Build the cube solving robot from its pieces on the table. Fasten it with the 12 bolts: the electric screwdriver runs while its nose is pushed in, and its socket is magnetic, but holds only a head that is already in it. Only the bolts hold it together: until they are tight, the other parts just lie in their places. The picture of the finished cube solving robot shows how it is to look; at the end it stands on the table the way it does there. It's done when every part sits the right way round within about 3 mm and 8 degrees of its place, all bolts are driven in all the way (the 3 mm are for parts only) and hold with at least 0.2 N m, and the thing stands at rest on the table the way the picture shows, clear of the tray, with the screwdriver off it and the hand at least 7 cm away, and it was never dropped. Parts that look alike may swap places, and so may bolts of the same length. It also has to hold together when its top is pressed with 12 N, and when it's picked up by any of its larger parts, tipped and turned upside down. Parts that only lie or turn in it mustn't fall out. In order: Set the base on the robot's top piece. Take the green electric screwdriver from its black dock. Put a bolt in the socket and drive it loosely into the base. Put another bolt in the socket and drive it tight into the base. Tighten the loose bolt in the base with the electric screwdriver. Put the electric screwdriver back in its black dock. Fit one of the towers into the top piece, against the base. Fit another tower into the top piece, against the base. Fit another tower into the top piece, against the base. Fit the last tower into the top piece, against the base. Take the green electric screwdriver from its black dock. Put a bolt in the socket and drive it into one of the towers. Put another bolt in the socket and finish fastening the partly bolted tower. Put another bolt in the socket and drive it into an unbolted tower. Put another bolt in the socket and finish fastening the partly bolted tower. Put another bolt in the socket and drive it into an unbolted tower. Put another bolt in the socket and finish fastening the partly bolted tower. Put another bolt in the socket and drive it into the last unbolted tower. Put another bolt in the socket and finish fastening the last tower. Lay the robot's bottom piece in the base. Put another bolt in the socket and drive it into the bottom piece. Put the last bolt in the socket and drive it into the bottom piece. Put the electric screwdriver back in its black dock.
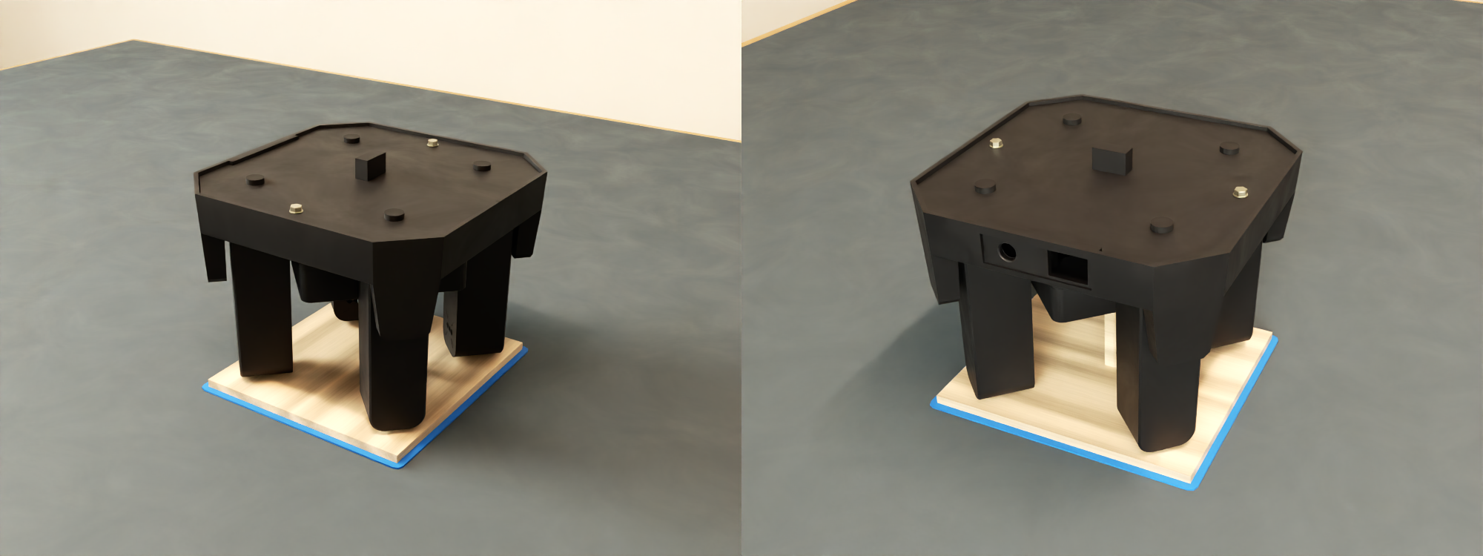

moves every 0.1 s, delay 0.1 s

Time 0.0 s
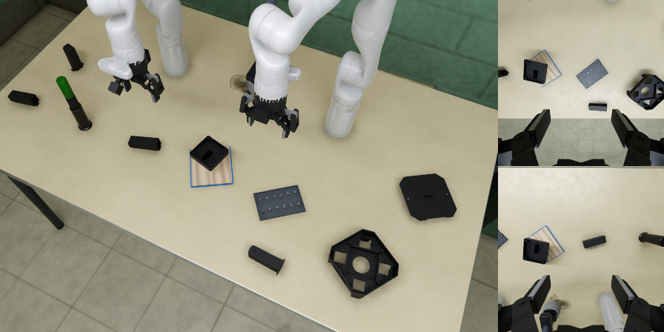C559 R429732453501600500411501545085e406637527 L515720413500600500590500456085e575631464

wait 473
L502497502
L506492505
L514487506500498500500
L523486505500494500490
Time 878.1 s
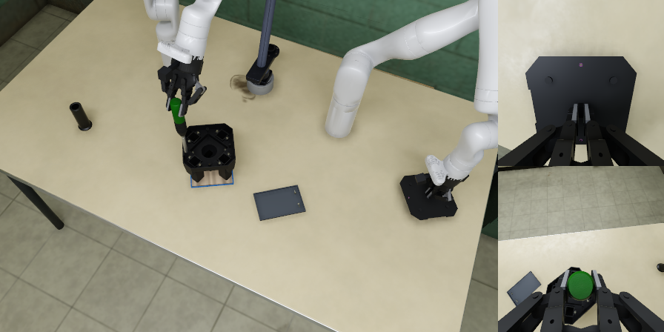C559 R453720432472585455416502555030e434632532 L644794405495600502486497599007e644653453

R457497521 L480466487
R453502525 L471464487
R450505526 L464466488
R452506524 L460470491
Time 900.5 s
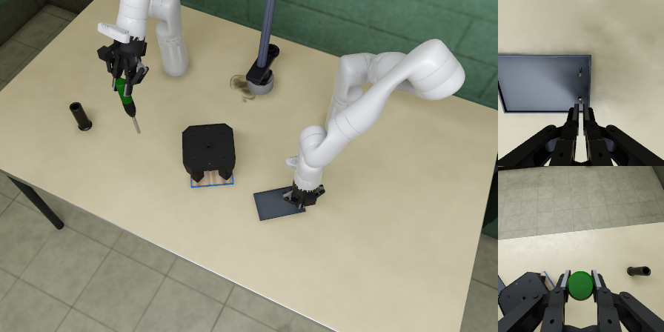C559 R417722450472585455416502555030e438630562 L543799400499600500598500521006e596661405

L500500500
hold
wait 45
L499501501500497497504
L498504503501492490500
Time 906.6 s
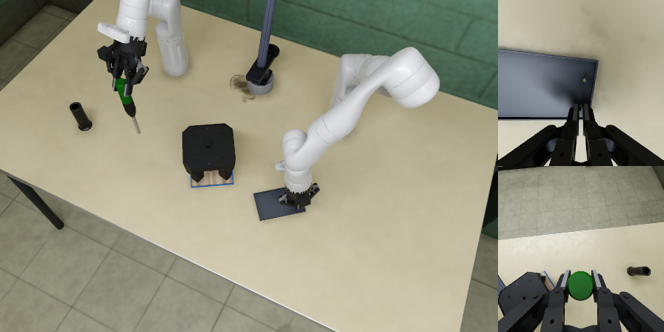C559 R417722450472585455416502555030e437630562 L543802401512599502594488531005e583663402

L498500501
L496499502
L495500503
L495501503
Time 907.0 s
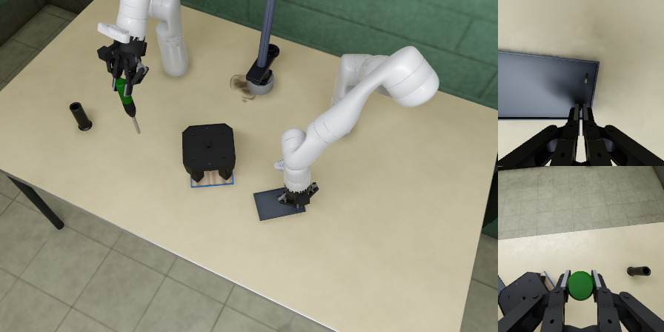C559 R417722450472585455416502555030e438630562 L541801402512599502594488531003e582662402

L496501503
L498502501
L499502500500500500504
hold
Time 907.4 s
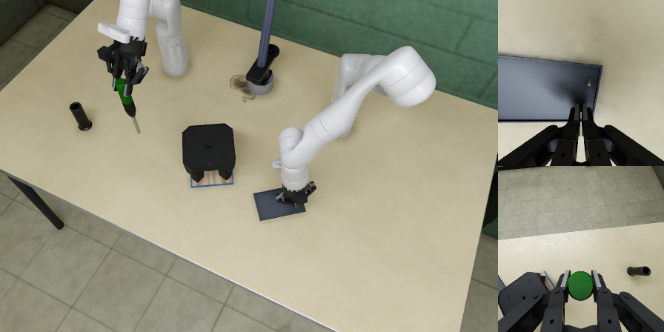C559 R417722450472585455416502555030e437630562 L540801402512599502594488531003e581662402

L500502500
hold
hold
hold
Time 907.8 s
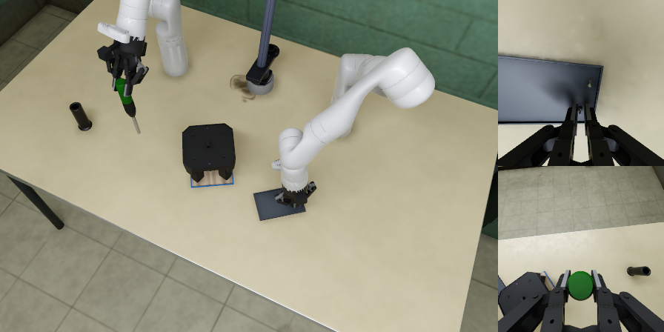C559 R417722450472585455416502555030e437630562 L540802402512599502594488531010e581663402

L501499499500500502500
L502498498499500505500
L502498497498500507500
L502498497498500508500
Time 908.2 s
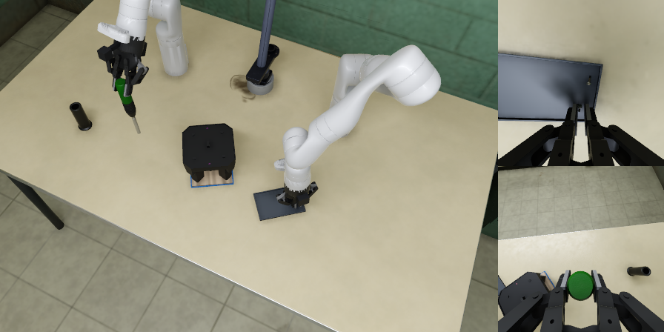C559 R417722450472585455416502555030e437630562 L541801402506600501595494531010e586661404

L502498496499500507503
hold
hold
L500500501500500500494
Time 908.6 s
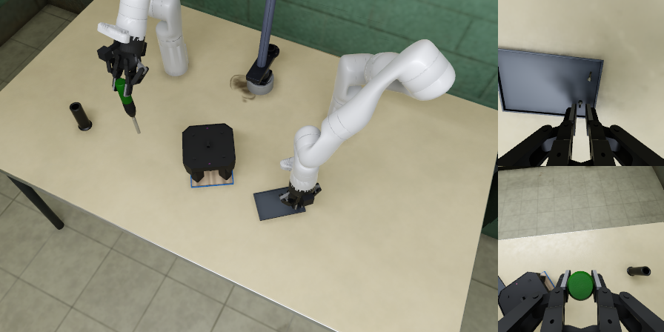C559 R417722450472585455416502555030e437630562 L541801401500600500595500531013e591660405

hold
L500500500
hold
hold
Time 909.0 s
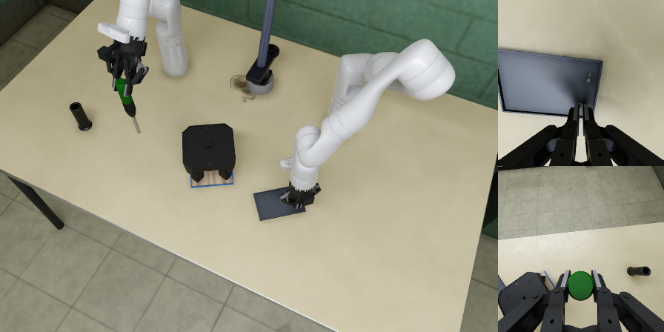C559 R417722450472585455416502555030e438630562 L541801401500600500595500531005e591660405

hold
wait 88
L500500499500501500500e503503497
L500502497500506500500
L500504496500509500500
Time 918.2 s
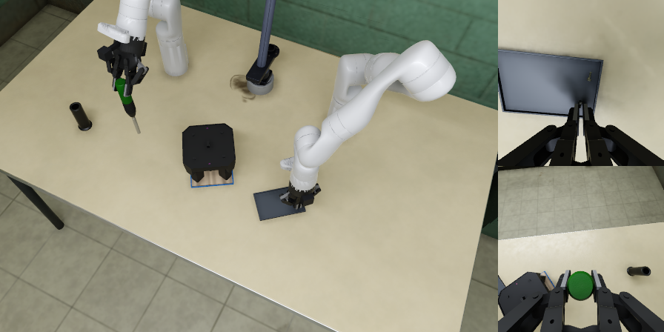C559 R417722450472585455416502555030e437630562 L541801400500600500596500527005e592661404

L499505497500507500500
L499504498
L500504499
hold
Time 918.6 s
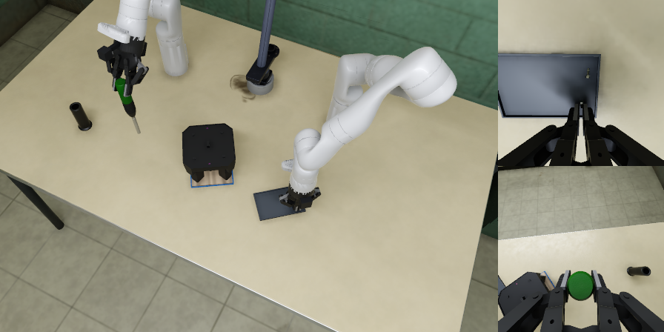C559 R417722450472585455416502555030e437630562 L541802399500600500598500521005e592663402

hold
L500500500500500500495
hold
hold
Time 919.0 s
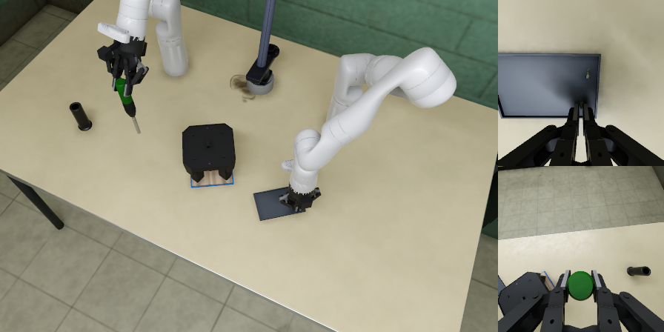C559 R417722450472585455416502555030e437630562 L541802399500600500598500521005e592663402

hold
hold
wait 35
R501498500 L500499500
R503493499 L500497500
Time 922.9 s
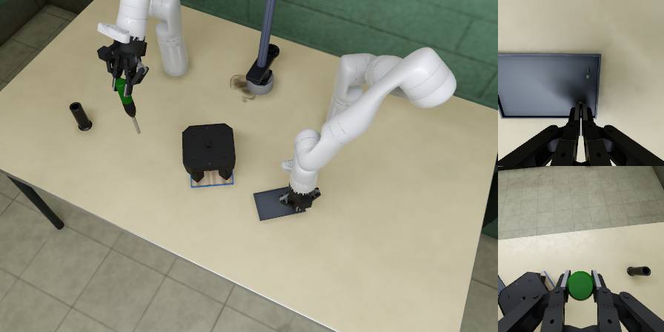C559 R417722450472585455416502555030e437630562 L541802399500600500598500521002e592663402

R507486497 L500493500
R514479493500501500500 L499487500501499501500
R522475490500502500500 L497483501502497503500
R532473486500503501500 L494480502505494507500
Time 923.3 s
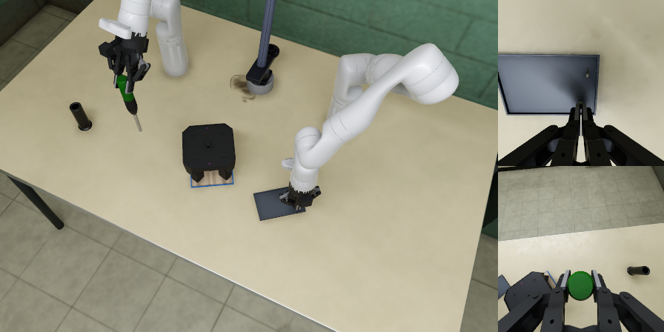C559 R422716448472585455417502555030e437630560 L541798399499600500597501522002e595660405

R540475483500503500500 L490480503508491512500
R545479478500503500500 L485482504511488517500
R547485475500503500500 L481487505515485520500
R549491475500504500500 L479489505517484521500
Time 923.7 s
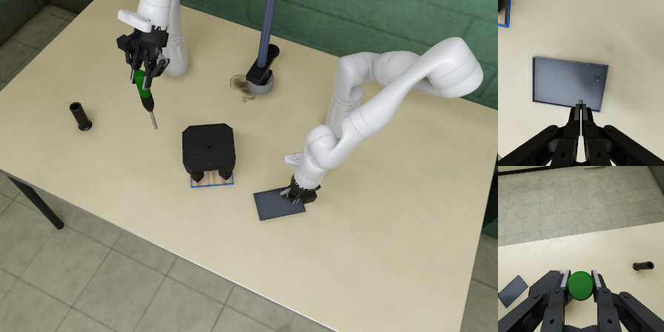C559 R439706441470585457419502559030e433630545 L536790401479597511591515537002e615665406

R548495476500504500500 L478490506519484522500
R548497476500503500500 L478490506520485521500
R548498476500503500500 L478491506522485520500
R548499477500503501500 L478491506523486520500
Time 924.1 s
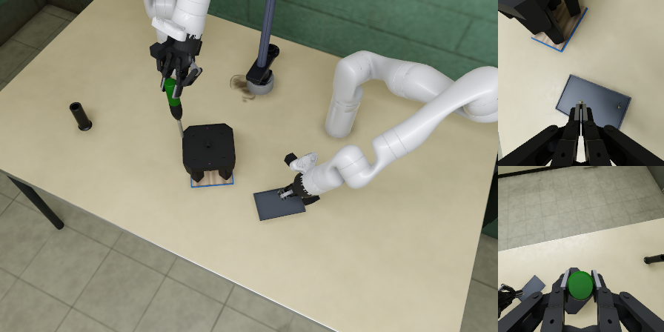C559 R460703430468585459423502563030e437635521 L526786403448581527573526563002e636687401

R548502477499503501500 L479492506524488520500
R548506478499503500500 L479491506525490519500
R546511478499503500500 L478492507525491518500
R543517478499503500500 L476492508525492516500
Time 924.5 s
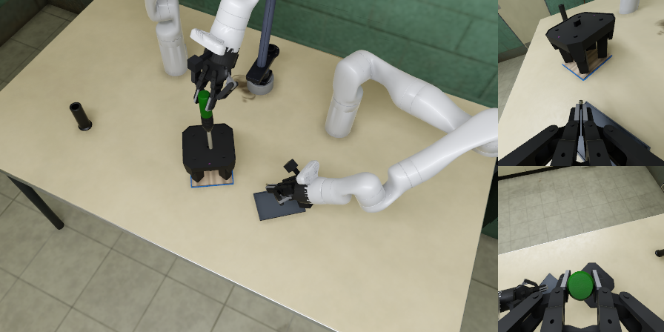C559 R480705421465585460426501567030e452644502 L517782406424551539554518582002e649719398

R539522480 L475491509523494514500
R530525484 L476489509518496512500
R522522489 L478488508512497508500
R512516493500500500500 L482490507506498504500
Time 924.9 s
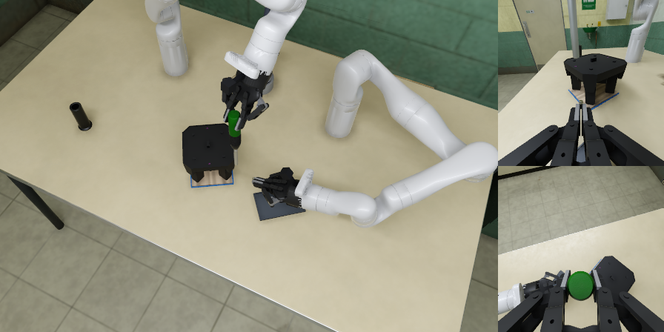C559 R496715413464585461428501569030e464654493 L507778409413522544545501589002e649741396

R506509497 L487493506503499502500
R502503499 L492496503
L496497502
hold
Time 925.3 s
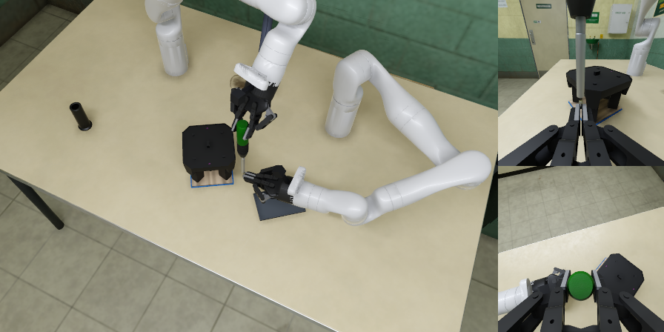C559 R498719412464585461428501569030e466655491 L502775412412518544544499590002e646743395

hold
L500500500
R500499500
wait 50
L500500500500500501500
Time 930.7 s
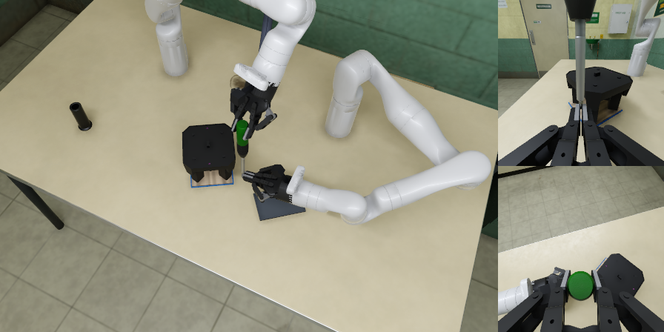C559 R498719412464585461428501569030e466655491 L502775412412518544544499590002e646743395

L500500500501500502500
L500500499502500503500
L499499499
L499498499
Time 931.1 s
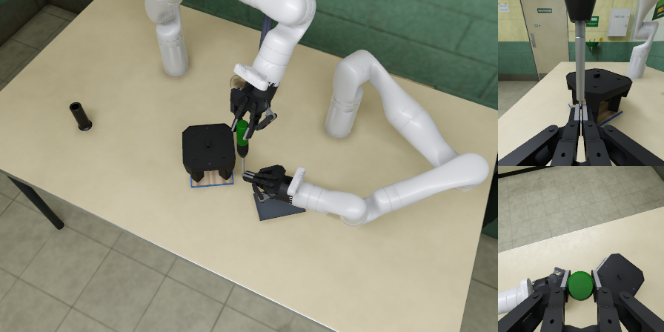C559 R498719412464585461428501569030e466655491 L502774411411515544544499590002e647747395

L499497500500500501500
L500497500
hold
L500499500
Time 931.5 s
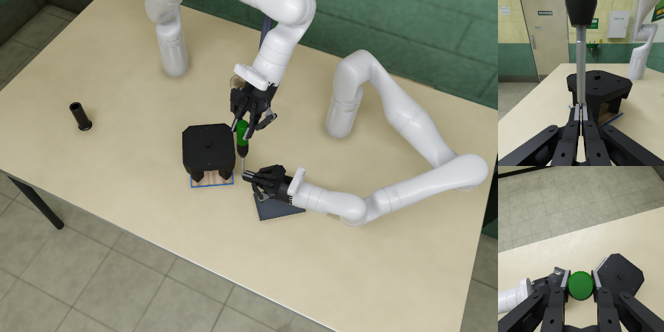C559 R498719412464585461428501569030e466655491 L502774411411514544544499590002e647747395

L500499500
hold
hold
hold
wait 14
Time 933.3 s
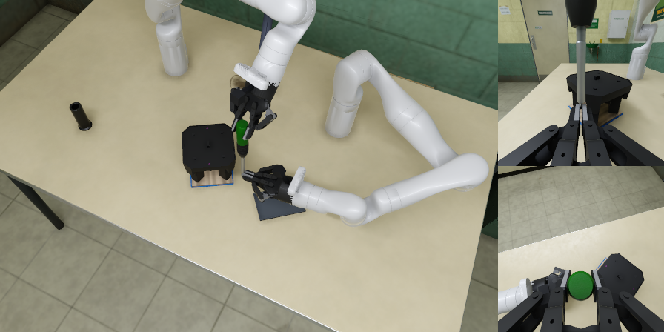C559 R498719412464585461428501569030e466655491 L502773411411514544544499590002e647747395

hold
hold
hold
hold
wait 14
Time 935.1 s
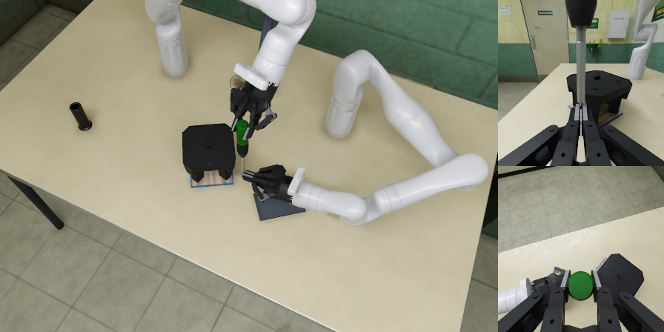C559 R498719412464585461428501569030e466655491 L502773411411514544544499590002e647747395

hold
hold
hold
hold
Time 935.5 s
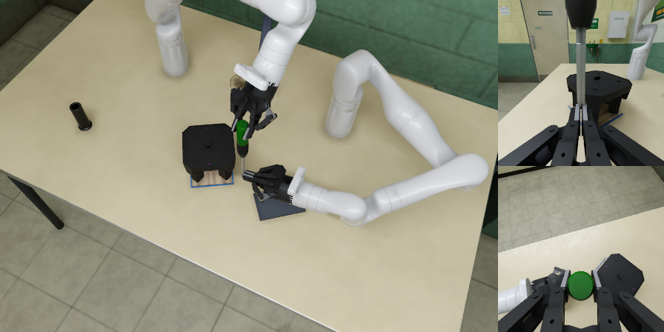C559 R498719412464585461428501569030e466655491 L502773411411514544544499590001e647747395

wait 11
L500499500
hold
hold
L500499501
hold
L500499500
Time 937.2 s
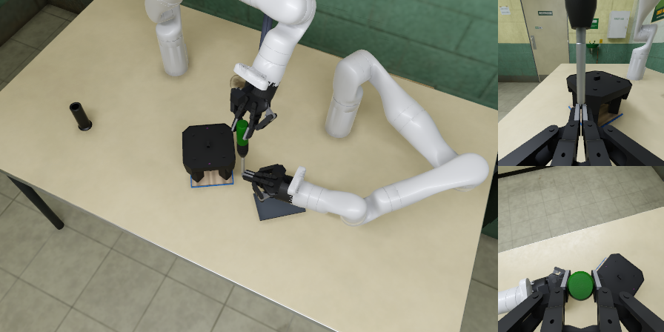C559 R498718412464585461428501569030e466655491 L502773412411514544544499590001e647746395

hold
hold
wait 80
L500500500500500500514
L500500500500500500504
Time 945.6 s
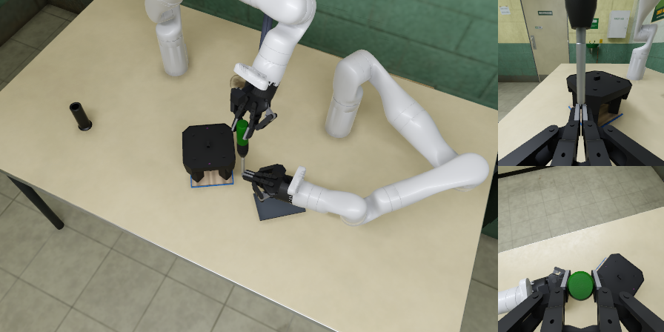C559 R498718412464585461428501569030e466655491 L502773412411514544544499590001e647746395

hold
hold
hold
L503501498
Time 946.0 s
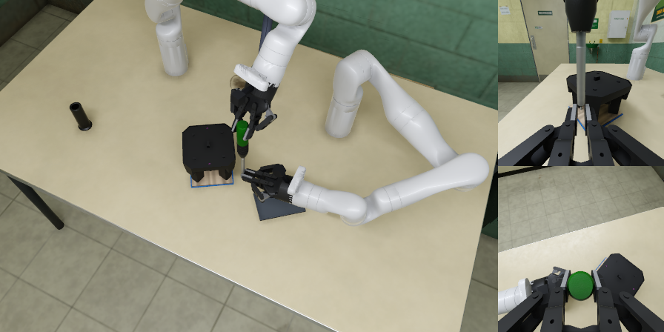C559 R498719412464585461428501569030e466655491 L502773412411514544544499590010e647746395

L507502496
L514503493501500498500
R500498501 L518503493503499494500
R499494503 L520503494506498489500
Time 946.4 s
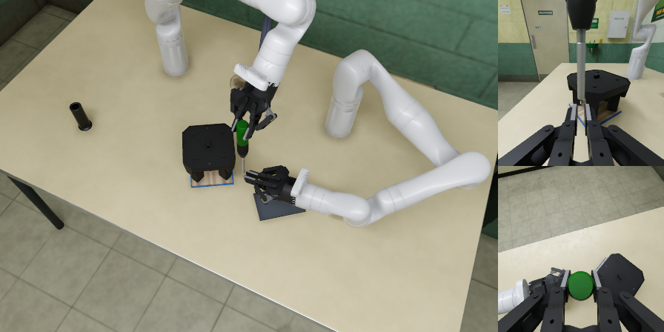C559 R498719412464585461428501569030e466655491 L506774409412516544544497590010e650743398

R496490507500498500500 L519504497510497484500
R492485514500495499500 L517505499513494479500
R487482520500493499500 L514505500514492475500
R483481527501490499500 L512505501514491474500
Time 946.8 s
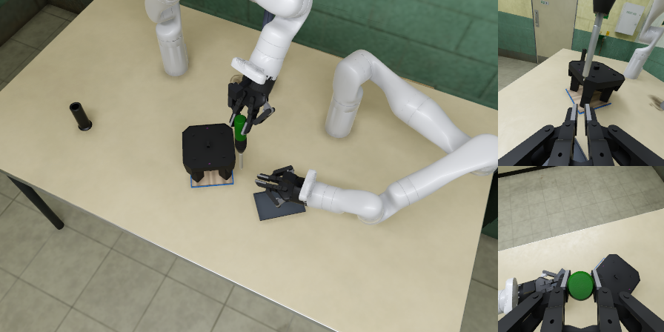C559 R495714416467585459424502565030e459649498 L514776408415532542533472590010e650718399

R480485532501488499500 L512505502513490474500
R478489535501487499500 L512506503512488474500
R478492538501486500500 L512506503512486475500
R476496539500486500500 L512506503511485475500
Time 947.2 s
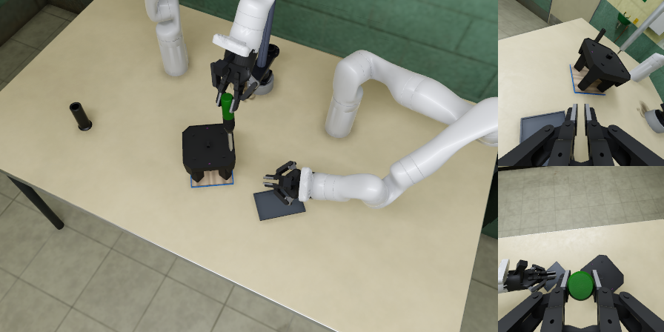C559 R487709430475585454414502550030e443637517 L519778409425555537502447584010e639688403

R475500540500486500500 L512506502510483476500
R475506540500486500500 L511506504509482476500
R477511537500488500500 L512507503508481477500
R481515530500492501500 L512506503507481478500
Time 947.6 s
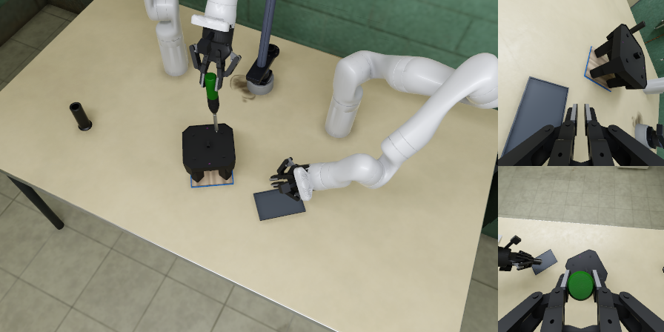C559 R476711447485585449405502531030e434630546 L524781411440574529461441570010e620663411

R485517522500496501500 L512507503506480478500
R490516513500498500500 L511507504505480479500
R495512507 L510506503503480481500e445468528
R499507503 L510505503502481483500e446473529
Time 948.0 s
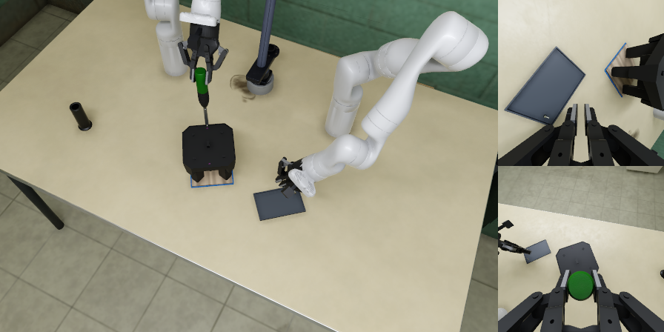C559 R471718455488585448403502525030e434630557 L529784412457588521426452547010e598648421

R501503501 L509504503501482484503
L508505503500483485503e453484525
R500500500 L507505503499484487495e453488525
L506505503499485488500e455491524
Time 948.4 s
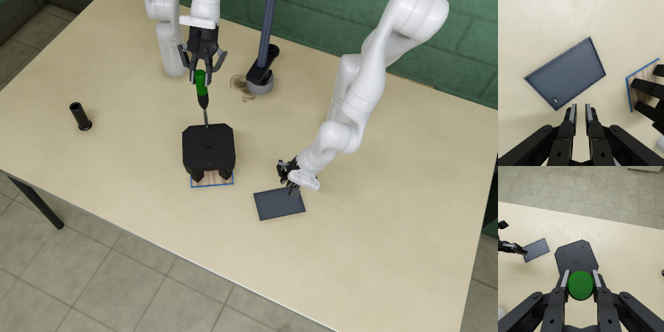C559 R471720455488585448403502525030e434630556 L532786413473595513408470524013e578641432

L506505503499485488500e457494523
L506505502498485488500
L506505502497485489500e464498521
L506506503497486489500
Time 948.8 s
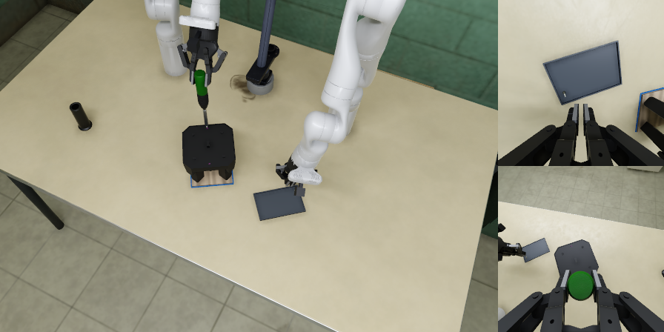C559 R471720455488585448403502525030e434630556 L535788414486599506401486501006e563639441

L507508503497487490500
L508514504497489492500
L509518505498492494500
L507518504499495496500
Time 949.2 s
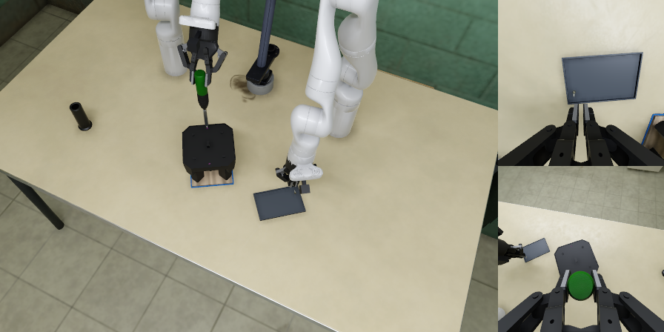C559 R471720455488585448403502525030e434630556 L538793415497600501402498483006e552641443

L504515503499498498500
L502511503
L501507500
L500504499
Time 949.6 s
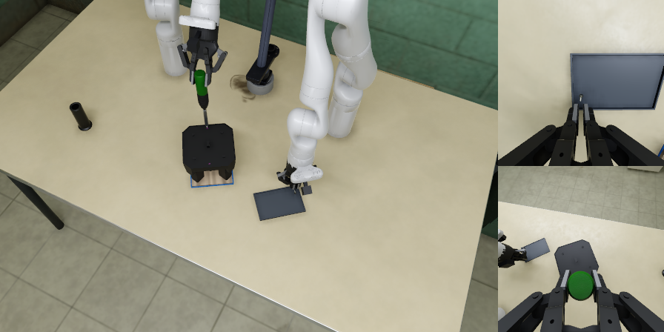C559 R471720455488585448403502525030e434630556 L540798416500600500402500480006e549644439

hold
hold
L500500501
hold
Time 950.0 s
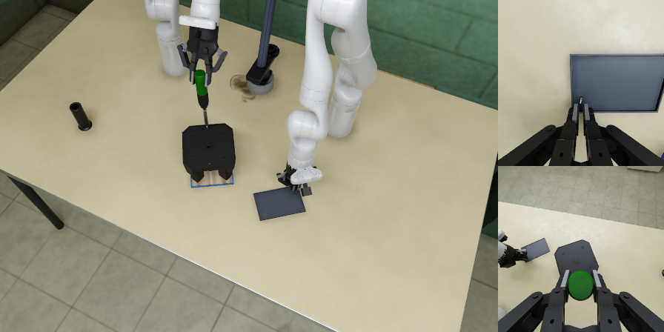C559 R471720455488585448403502525030e434630556 L540799416500600500402500480006e548644439

hold
hold
hold
hold
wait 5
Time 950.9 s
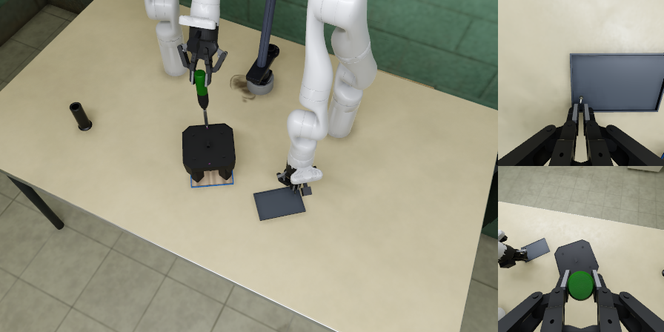C559 R471720455488585448403502525030e434630556 L540799416500600500402500480006e548644439

hold
hold
hold
hold
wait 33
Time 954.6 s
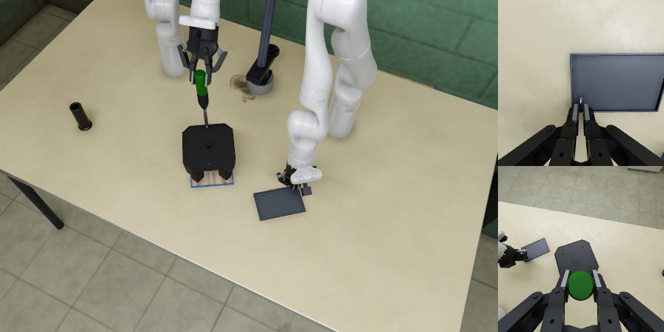C559 R471720455488585448403502525030e434630556 L540799416500600500402500480006e548644439

hold
hold
hold
hold
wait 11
